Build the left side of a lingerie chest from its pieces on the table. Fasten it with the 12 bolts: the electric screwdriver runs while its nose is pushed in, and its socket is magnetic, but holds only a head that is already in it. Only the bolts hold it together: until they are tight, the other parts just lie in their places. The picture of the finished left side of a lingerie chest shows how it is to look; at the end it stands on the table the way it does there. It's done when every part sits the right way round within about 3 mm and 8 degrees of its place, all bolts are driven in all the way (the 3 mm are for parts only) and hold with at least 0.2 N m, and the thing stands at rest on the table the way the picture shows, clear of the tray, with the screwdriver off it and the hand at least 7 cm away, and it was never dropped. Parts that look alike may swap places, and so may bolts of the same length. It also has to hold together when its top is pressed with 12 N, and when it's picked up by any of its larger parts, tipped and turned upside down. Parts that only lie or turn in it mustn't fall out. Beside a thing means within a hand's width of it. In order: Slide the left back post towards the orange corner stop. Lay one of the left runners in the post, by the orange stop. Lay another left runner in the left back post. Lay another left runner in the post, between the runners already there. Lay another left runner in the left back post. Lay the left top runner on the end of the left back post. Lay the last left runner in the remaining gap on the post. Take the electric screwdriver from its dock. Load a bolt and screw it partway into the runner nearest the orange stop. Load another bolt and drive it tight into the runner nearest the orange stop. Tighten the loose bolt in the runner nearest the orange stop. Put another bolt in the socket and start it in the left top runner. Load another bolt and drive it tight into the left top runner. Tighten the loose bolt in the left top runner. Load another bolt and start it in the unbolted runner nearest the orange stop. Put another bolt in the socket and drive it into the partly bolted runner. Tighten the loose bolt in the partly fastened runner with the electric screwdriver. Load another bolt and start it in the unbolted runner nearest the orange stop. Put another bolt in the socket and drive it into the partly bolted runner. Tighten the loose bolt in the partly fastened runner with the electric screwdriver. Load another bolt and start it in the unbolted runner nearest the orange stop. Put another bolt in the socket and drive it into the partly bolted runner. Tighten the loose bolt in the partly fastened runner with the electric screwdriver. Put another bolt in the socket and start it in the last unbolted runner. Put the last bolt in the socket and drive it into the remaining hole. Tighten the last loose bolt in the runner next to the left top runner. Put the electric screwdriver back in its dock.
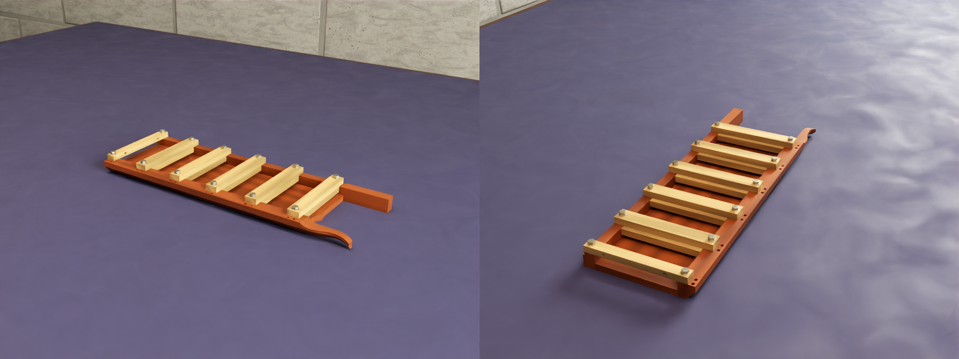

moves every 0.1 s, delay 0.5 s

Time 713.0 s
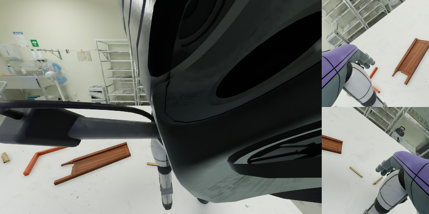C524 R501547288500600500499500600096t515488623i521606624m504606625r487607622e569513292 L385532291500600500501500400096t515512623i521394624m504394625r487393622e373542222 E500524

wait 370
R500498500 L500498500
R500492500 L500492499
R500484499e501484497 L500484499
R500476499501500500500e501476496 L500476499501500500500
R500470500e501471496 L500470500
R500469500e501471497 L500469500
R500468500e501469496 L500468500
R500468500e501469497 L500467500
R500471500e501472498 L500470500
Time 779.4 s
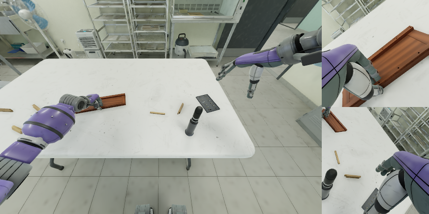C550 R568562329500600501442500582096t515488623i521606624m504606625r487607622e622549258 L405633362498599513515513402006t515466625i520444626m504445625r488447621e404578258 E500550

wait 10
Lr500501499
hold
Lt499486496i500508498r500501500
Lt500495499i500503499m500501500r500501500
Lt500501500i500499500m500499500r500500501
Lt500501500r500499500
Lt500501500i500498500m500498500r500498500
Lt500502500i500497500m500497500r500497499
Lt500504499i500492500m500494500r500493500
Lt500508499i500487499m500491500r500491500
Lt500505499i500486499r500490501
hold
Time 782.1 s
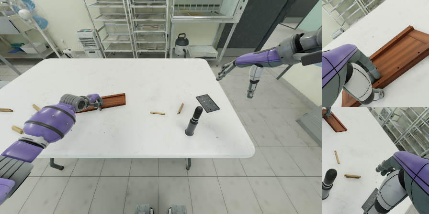C550 R568562329500600501442500582096t515488623i521606624m504606625r487607622e622549258 L405633362498599513515513402026t514474624i520431624m504435625r487435622e404578258 E500550

L501482499e492492499
L500478499
L499473500
L499471501
L500480501
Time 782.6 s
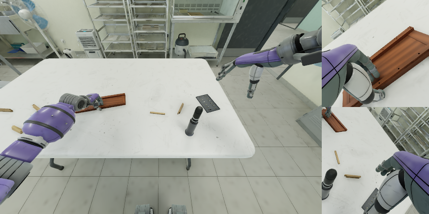C550 R568562329500600501442500582096t515488623i521606624m504606625r487607622e622549258 L405631362498599513515513402026t515475625i520433625m504433626r487433622e403578258 E500550

L500492500
hold
hold
hold
hold
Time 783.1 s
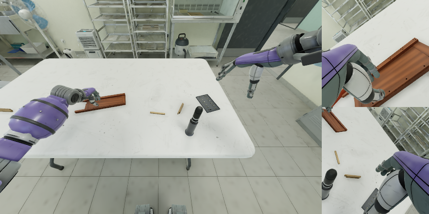C551 R566562326500600501443500582096t515488623i521606624m504606625r487607622e619549255 L403618361498599513514513402025t515474625i520433625m504433626r487433622e397573257 E500550

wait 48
B500501500
B500503500
B500504500
B500505500
B501506500
B501508500
B501509500
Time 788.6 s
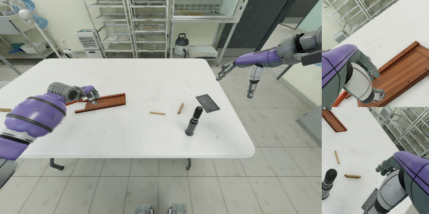C550 R568562329500600501442500582096t515488623i521606624m504606625r487607622e622549258 L405618362498599513515513402025t515474625i520433625m504433626r487433622e399573258 E500550

B500510500
B500511501
B501512501
B501514500
B501515500
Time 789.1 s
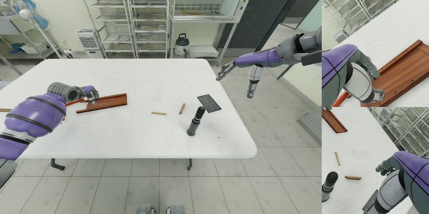C551 R565562326500600501443500582096t515488623i521606624m504606625r487607622e617549255 L402618361498599513514513402025t515474625i520433625m504433626r487433622e395573257 E500550

B501516500
B501517501
B501518500
B501520500
B502521500
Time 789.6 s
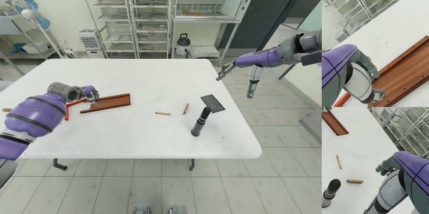C550 R564562325500600501444500583096t515488623i521606624m504606625r487607622e617549253 L402618361498599513513513402025t515474625i520433625m504433626r487433622e395573257 E500550

B502522501
B501523501
B501524501
B501525500
B502526500
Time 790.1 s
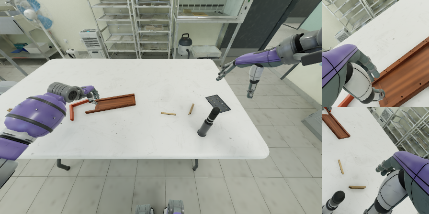C550 R563561330500600501443500582096t515488623i521606624m504606625r487607622e616549258 L400617364498599513514513402025t515474625i520433625m504433626r487433622e394573259 E500550

B502528500
B502528501
B502529501
B502530501
B502531501
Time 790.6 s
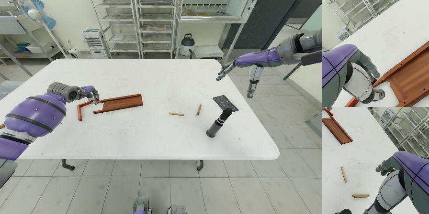C550 R561561323500600501444500583096t515488623i521606624m504606625r487607622e614548251 L399617358498599513513513402025t515474625i520433625m504433626r487433622e392572254 E500550

B502532501
B502532500
B502534500
B502535501
B502535501
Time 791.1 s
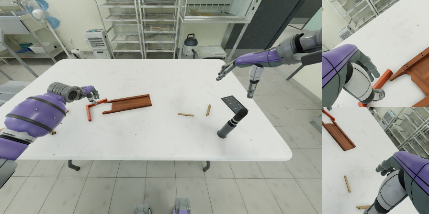C550 R561561327500600501443500582096t515488623i521606624m504606625r487607622e613548256 L399616363498599513513513402025t515474625i520433625m504433626r487433622e390572259 E500550

B502535501
B502536500
B502537501
B503538501
B503539501
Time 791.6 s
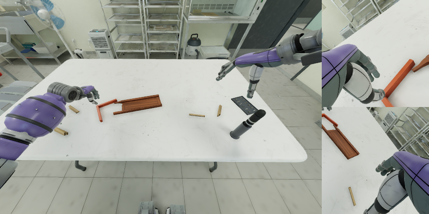C550 R560561325500600501443500582096t515488623i521606624m504606625r487607622e611549254 L397617360498599513514513402025t515474625i520433625m504433626r487433622e389573256 E500550

B503540501
B502540501
B502541501
B502540500
B503541501
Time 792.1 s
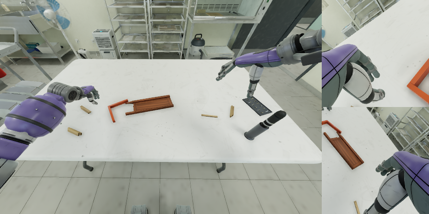C549 R559561325500600501444500583096t515488623i521606624m504606625r487607622e610548254 L397616361498599513513513402025t515474625i520433625m504433626r487433622e387572257 E500550

B503541501
B503542501
B502542500
B502543501
B503543501
